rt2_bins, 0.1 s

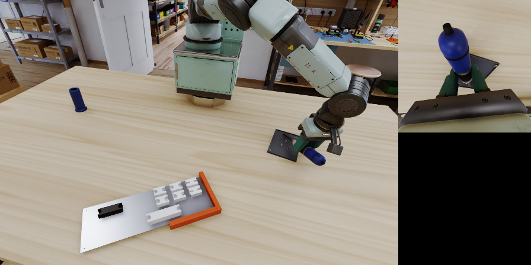R 333 384 814, -28 -9 -96, 30 -95 0, 32. Camera 897 161 1247, -77 -16 -61, -23 97 3

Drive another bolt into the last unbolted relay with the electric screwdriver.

0 126 128 128 127 128 129 254
